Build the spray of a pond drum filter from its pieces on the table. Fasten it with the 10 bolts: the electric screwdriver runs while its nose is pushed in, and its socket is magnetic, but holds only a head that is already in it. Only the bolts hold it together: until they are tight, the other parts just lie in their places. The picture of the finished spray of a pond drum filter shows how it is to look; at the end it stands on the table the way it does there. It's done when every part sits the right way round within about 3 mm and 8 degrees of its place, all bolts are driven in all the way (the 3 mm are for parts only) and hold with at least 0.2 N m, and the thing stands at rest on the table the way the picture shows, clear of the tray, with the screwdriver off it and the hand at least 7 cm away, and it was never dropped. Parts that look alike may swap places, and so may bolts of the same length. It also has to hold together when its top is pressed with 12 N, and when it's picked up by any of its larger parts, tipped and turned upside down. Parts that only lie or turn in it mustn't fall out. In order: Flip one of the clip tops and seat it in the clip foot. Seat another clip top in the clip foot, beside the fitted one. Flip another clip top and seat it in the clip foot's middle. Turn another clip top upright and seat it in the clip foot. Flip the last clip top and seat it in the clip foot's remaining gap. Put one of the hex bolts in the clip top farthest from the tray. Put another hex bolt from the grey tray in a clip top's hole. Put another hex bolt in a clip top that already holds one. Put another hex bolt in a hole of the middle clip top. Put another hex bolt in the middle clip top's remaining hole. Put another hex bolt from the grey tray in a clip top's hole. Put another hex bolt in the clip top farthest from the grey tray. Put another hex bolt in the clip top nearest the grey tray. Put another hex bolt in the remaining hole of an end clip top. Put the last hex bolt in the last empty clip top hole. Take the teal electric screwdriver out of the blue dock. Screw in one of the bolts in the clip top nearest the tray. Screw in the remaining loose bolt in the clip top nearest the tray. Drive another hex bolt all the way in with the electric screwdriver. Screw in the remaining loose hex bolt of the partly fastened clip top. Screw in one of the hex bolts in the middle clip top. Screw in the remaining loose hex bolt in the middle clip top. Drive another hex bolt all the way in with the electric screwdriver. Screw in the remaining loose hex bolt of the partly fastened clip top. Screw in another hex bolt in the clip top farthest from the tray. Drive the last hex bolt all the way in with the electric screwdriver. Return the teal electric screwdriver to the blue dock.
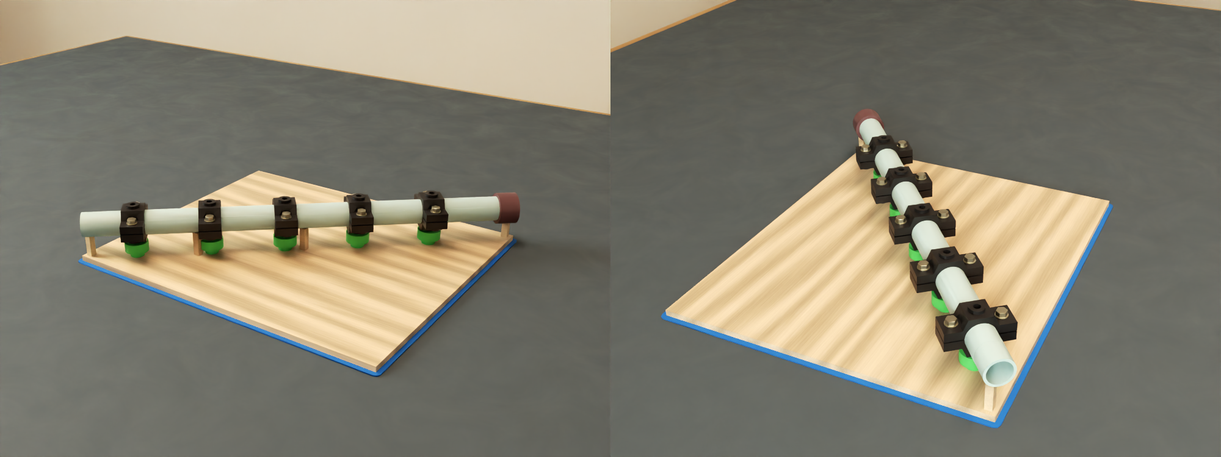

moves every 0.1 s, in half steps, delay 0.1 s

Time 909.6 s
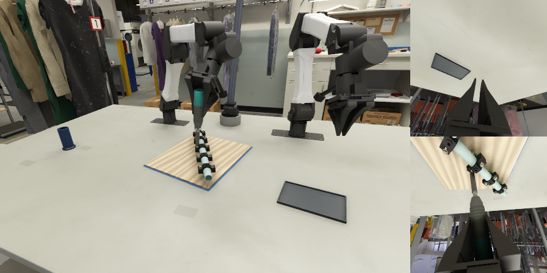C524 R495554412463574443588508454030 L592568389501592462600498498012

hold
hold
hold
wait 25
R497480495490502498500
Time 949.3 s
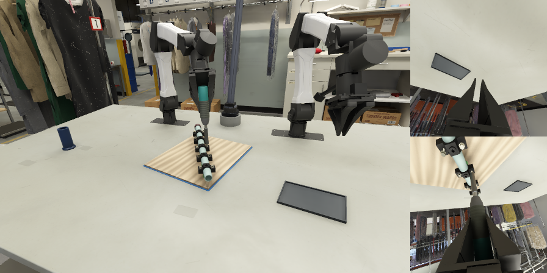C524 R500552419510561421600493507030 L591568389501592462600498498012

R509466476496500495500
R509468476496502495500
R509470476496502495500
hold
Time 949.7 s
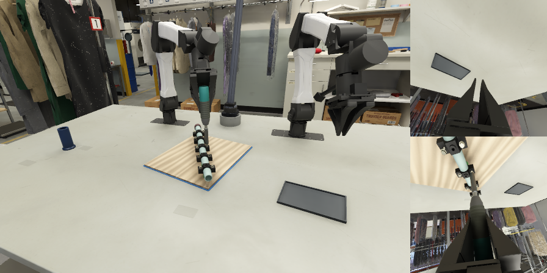C524 R500552418508566425600494506030 L592568389501592462600498498012

R509468481491500495500
hold
hold
hold
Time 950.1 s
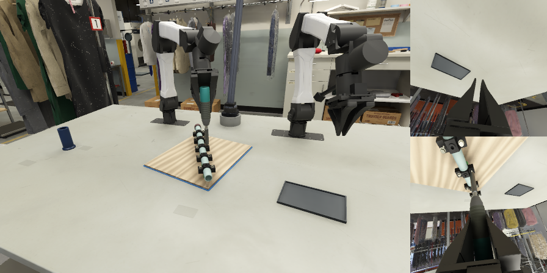C524 R501552417508567426600495507030 L592568389501592462600498498012

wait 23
R506470484
R504478489491500495500
R502486495496500497500
R498502501503500501500
R493518512509500505500
R487540524516498510500
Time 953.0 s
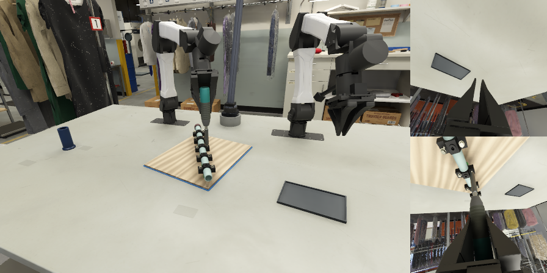C524 R501553417508568427600495507030 L592568389501592462600498498012

R479562536525498515500
R472578544531498519500
R470590554536498521500
R466592554537498522500
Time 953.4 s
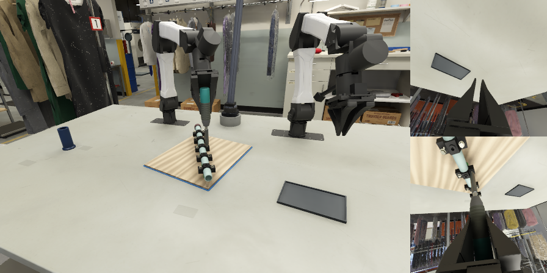C524 R501554418509568427600495507030 L592568389501592462600498498012

R468592555
R468596559
R463598562541496523500
R462604564545496525500
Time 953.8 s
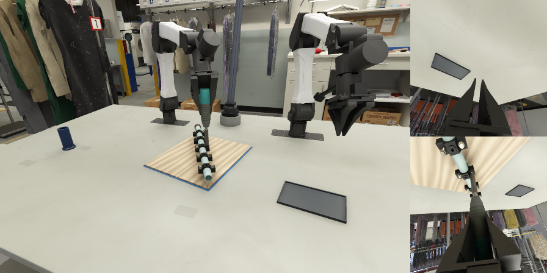C524 R501554418509567427600495507030 L592568389501592462600498498012

R462608571548496526500
R459612572549496528500
R459616577551496529500
R456622580554496530500
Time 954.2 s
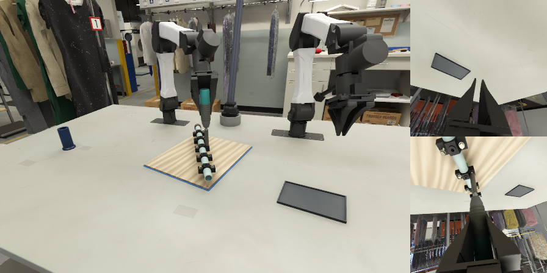C524 R501555418509568427600495507030 L591568389501592462600498498012

R451626585556496531500
R450632592558496535500
R448636595561496536500
R444638597563496535500
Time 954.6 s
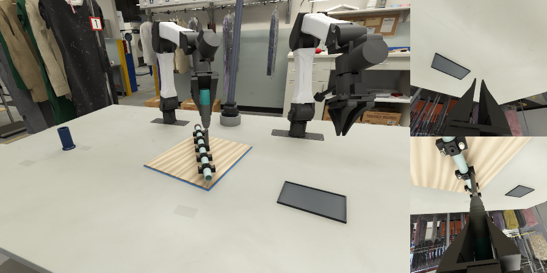C524 R501555418509569428600496508030 L592568389501592462600498498012

R447640598
hold
R445638599
R445640599
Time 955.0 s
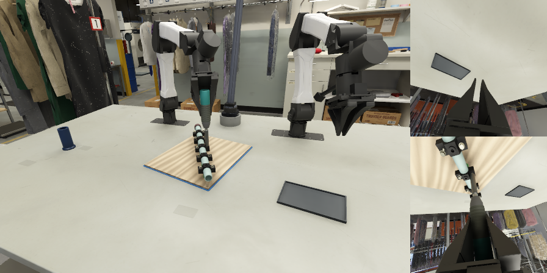C524 R501556418509568428600495508030 L592568389501592462600498498012

hold
hold
hold
R445640599
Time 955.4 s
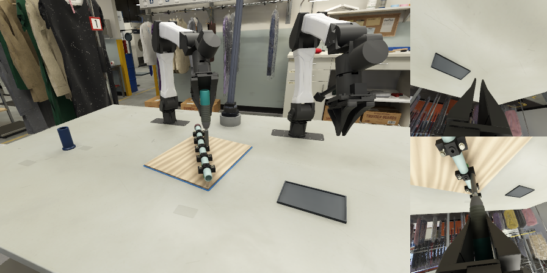C524 R501556418509568428600495508030 L592568389501592462600498498012

hold
hold
R445640599
hold
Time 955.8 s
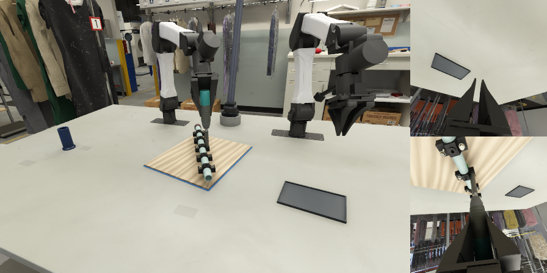C524 R501556418509568428600495508030 L592568389501592462600498498012

R445640599
hold
R445640599
hold
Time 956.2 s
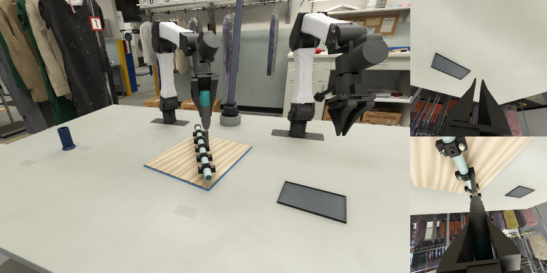C524 R501556418509568428600495508030 L592568389501592462600498498012

R445640599
hold
hold
R445638599
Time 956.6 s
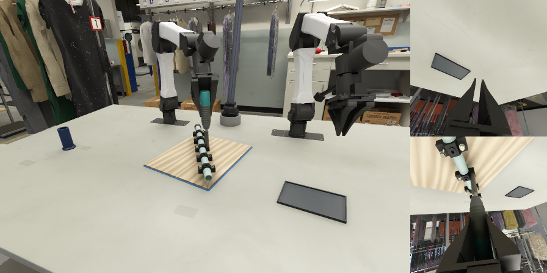C524 R501556418509568428600496508030 L592568389501592462600498498012

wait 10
R446632596
R456610576551498529500
R467582553536500521500
R479552534524500513500
R486524518512502507500
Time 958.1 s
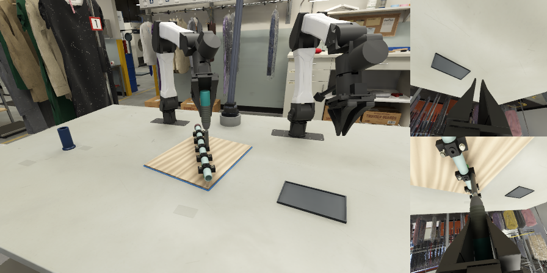C524 R501556417509568427600496508030 L592568389501592462600498498012

R495500503504502503500
R499476489494504496500
R502454481486504493500
R509434476481504489500
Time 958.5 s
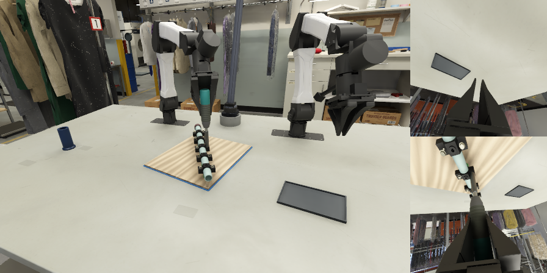C524 R501554417509567426600495507030 L591568389501592462600498498012

R505424473
R509422478482502491500
R508434483486502493500
R500454491491502495500
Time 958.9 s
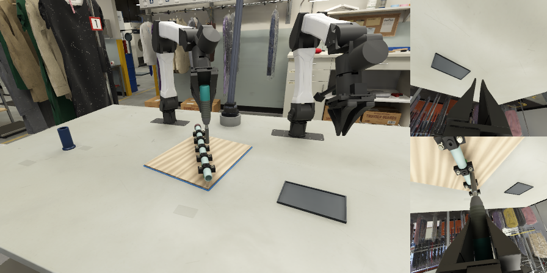C524 R501549416509566425600494507030 L591568389501592462600498498012

R498464492492502497500
R504470489
hold
hold
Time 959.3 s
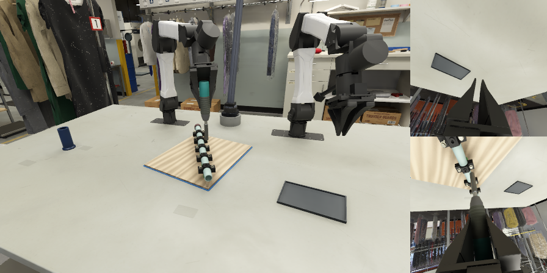C524 R501548417508567426600495507030 L592568389501592462600498498012

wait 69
R499468494490502493500
R489468505491502491500
R479466521494502487500
R467464533496502486500
R466466536496502486500
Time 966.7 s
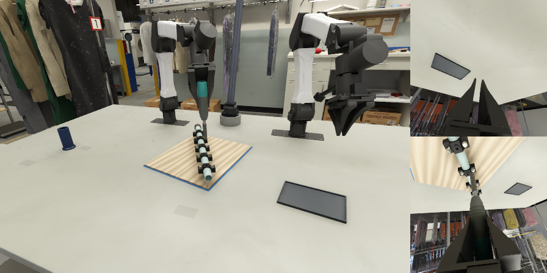C524 R498548420510569428600493506030 L592568389501592462600498498012

R471472531494502487500
R477478522493502490500
R482482508
R489482496
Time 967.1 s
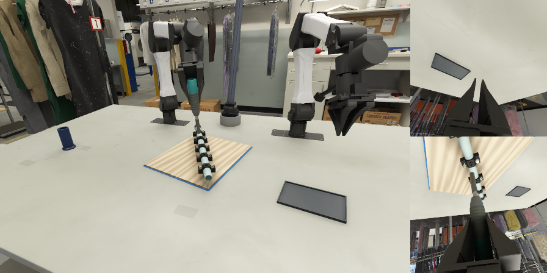C524 R491548429512571431599488505030 L591568389501592462600498498012

R494480487
R499476485
R501474484
hold
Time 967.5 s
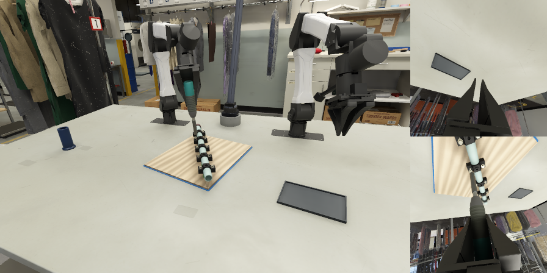C524 R489550430512572431599488505030 L592568389501592462600498498012

hold
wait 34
R503472483
R503474483
R501476484
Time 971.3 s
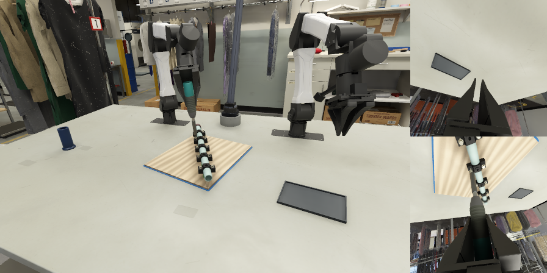C524 R488550430512572431599488505030 L592568389501592462600498498012

R503476483
R506476484
R508474485
R508474485
